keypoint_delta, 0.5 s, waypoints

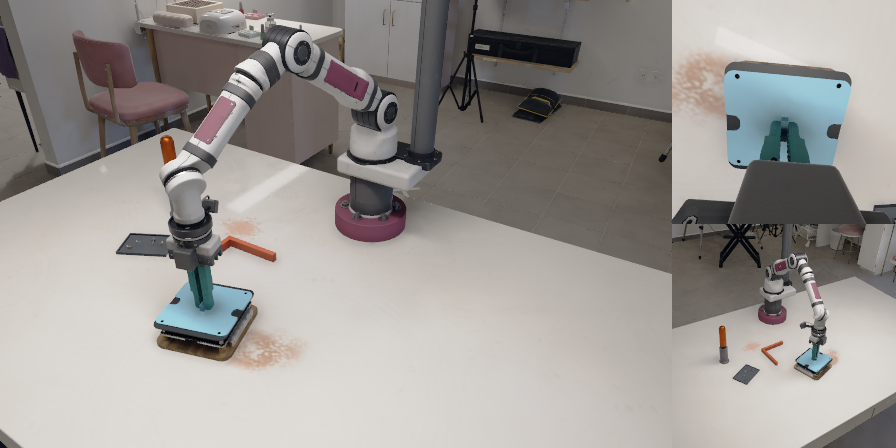R -236 631 741, 0 100 0, -96 0 27, 7. Camera 1455, 0 53 85, 100 0 0

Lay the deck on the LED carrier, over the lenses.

R504502501493500501506500497
